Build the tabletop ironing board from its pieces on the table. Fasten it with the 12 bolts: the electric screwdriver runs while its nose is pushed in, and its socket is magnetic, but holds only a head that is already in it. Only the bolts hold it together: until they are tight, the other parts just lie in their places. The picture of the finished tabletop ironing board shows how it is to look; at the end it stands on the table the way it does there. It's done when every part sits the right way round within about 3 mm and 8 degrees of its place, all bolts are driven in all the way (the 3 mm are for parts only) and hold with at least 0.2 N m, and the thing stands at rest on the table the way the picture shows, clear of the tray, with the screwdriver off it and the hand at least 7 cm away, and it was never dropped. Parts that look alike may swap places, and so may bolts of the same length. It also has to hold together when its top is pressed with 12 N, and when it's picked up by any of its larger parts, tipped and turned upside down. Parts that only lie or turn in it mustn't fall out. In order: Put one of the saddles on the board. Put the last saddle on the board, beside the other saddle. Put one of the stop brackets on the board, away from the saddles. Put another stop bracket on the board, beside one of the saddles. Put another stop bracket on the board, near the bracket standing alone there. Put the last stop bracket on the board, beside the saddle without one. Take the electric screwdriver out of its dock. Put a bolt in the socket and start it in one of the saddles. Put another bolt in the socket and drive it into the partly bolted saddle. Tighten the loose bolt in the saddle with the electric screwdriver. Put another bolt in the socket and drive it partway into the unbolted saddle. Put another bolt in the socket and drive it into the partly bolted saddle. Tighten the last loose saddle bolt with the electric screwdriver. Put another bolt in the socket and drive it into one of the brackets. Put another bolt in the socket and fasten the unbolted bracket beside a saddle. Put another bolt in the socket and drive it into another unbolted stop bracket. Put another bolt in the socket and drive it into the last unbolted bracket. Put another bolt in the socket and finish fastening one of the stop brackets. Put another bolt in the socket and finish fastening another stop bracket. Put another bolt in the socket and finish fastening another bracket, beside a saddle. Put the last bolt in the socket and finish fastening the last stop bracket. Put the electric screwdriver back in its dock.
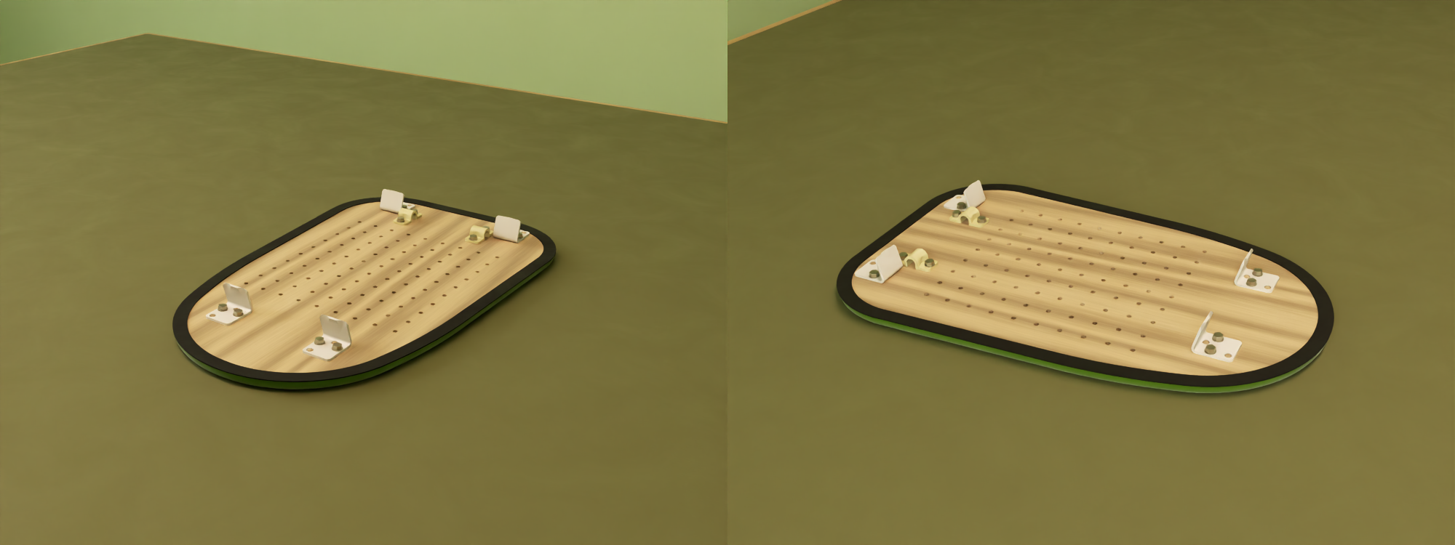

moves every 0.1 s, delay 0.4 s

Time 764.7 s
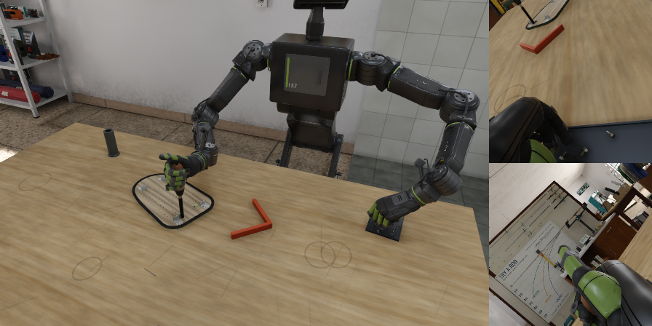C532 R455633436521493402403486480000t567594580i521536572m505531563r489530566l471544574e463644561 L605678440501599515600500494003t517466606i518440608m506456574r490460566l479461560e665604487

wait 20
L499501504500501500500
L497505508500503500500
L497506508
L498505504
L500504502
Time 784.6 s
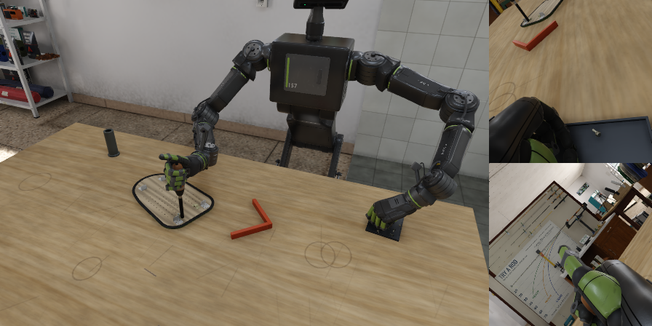C532 R455633436521493402403486480000t567594580i521536572m505531563r489530566l471544574e463644561 L605684443501599515600500494000t518461604i519445606m506457570r490460562l479460556e666605488

Li500501500m500500497l500499498
Li500502500m500499498
Lt500498500r500499499l500499499
Lm500499499
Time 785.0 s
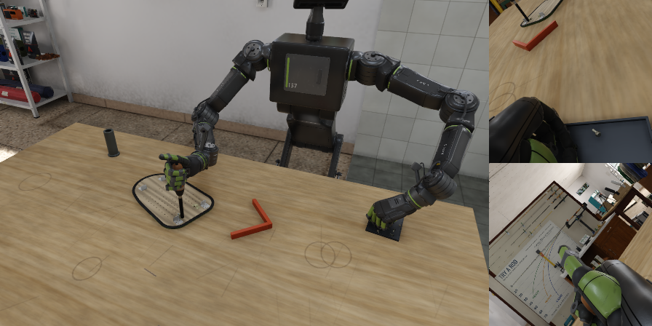C532 R455633436521493402403486480000t567594580i521536572m505531563r489530566l471544574e463644561 L605684443501599515600500494000t518460604i519446606m507456566r490460559l479460553e666605488

Lr500499499
Lt500497499r499499499
L500499501t500498500
L500497501r500499500
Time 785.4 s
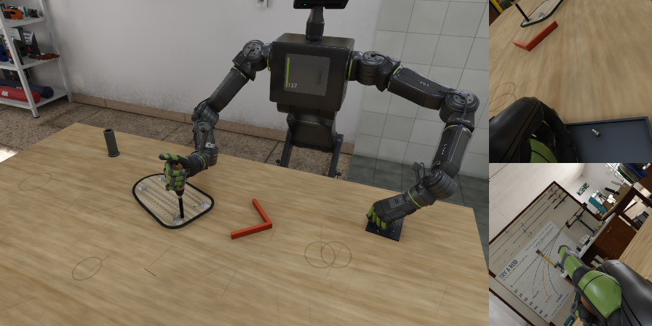C532 R455633436521493402403486480000t567594580i521536572m505531563r489530566l471544574e463644561 L605684443501599515600500494000t518460605i519446606m507456563r490458557l478458551e666605488

L501494501m500500501r500500501l500500501
L500489501t500499500i500502500m500500502r500500502l501501501
L500486501m500501503l501501502
L500485501r500501502
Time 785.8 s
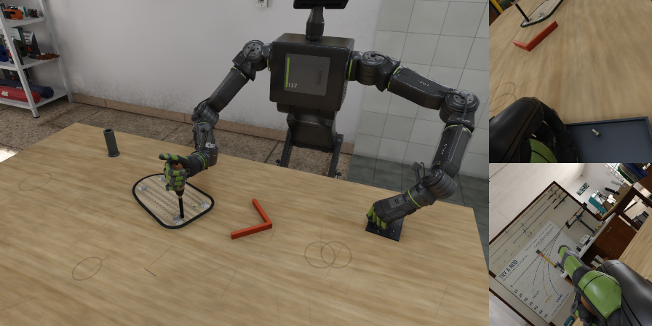C532 R455633436521493402403486480000t567594580i521536572m505531563r489530566l471544574e463644561 L605683443501599515600500494000t518460605i519446607m507455563r490458556l478458551e666605488

L500487500t500498499m500500502
Ll500500501
hold
hold
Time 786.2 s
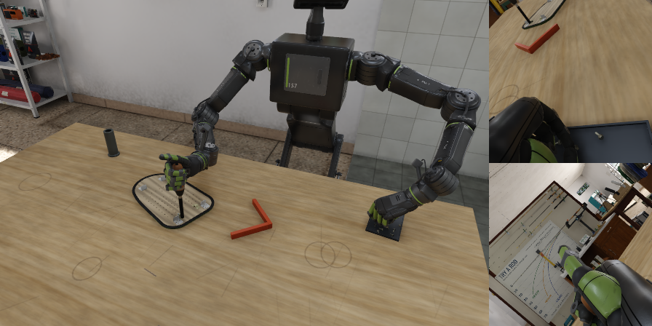C532 R455633436521493402403486480000t567594580i521536572m505531563r489530566l471544574e463644561 L605679443501599515600500494000t518460606i519446607m507456565r490458558l479459553e667603489

hold
hold
hold
hold
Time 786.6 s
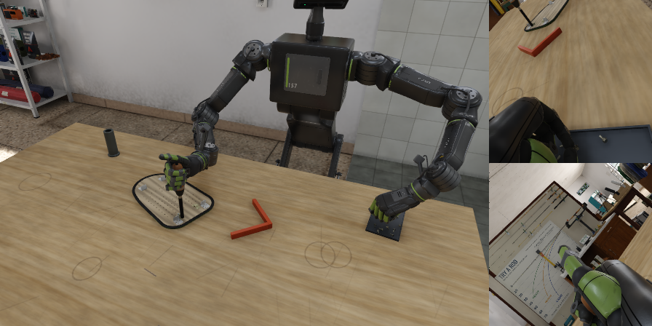C532 R455633436521493402403486480000t567594580i521536572m505531563r489530566l471544574e463644561 L605677443501599515600500494000t518460606i519446607m507456566r490459559l478459554e667603489

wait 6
Li501502499
hold
hold
hold
hold
hold
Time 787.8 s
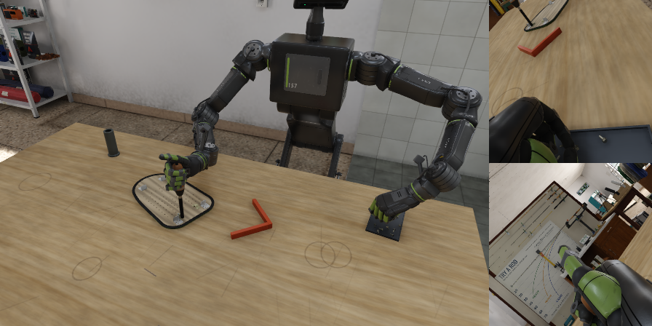C532 R455633436521493402403486480000t567594580i521536572m505531563r489530566l471544574e463644561 L605677443501599515600500494000t518460606i520447607m507456566r490459559l478459554e667603489

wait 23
R501498501501500501500 L499498502i500502498
R505499500501500504500 L491496505504499502500
R510501500502500507500 L482493508509497503500
R513503499502500508500 L471490512515496505500
R514503498502500509500 L463486514519495507500
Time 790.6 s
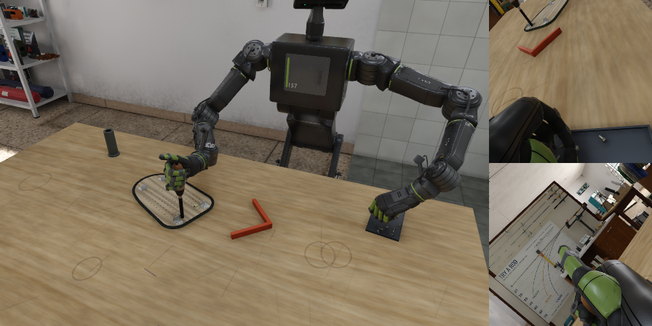C532 R456633436521493402403485480000t567594580i521536572m505531563r489530566l471544574e463644561 L605677443501599515600500494000t518460606i520447607m507456566r490459559l478459554e667603489

R515503498503500510500 L458486517522494508500
R515503498502500510500 L456486518523494509500
R514502499502500509500 L455486519523494509500
R513503500502499509500 L455484519523494509500
